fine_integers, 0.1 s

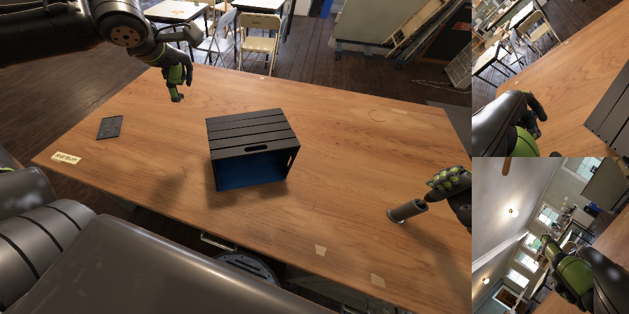R 467 -356 230, 24 95 19, 96 -26 10, 0, tips 66 95 80, 22 46 82, 5 41 77, -11 39 74, -30 50 76. L 434 295 318, 0 0 -100, -98 -18 0, 29, tips 16 -17 107, 16 -77 107, 6 -44 74, -10 -41 66, -21 -39 60. Base. Camera 91 25 595, 56 21 -81, 35 -94 0
46651,-35646,22972,-11940,-10278,-15678,0,6577,9485,7957,2174,4569,8208,499,4105,7710,-1120,3908,7397,-3007,5021,7647,43448,29497,31819,24071,-20153,-11,2865,1633,-1694,10656,1596,-7738,10748,631,-4381,7381,-994,-4051,6564,-2143,-3908,5972,0,0,0

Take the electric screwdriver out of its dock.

46596,-35623,26860,-11902,-10388,-15739,7,6389,9546,8022,2175,4538,7864,495,4180,7281,-1139,4013,7075,-2976,4983,7574,43377,29484,31883,24072,-20153,9,2864,1625,-1680,10650,1565,-7747,10748,632,-4381,7391,-997,-4055,6567,-2137,-3909,5890,-5,-1,1
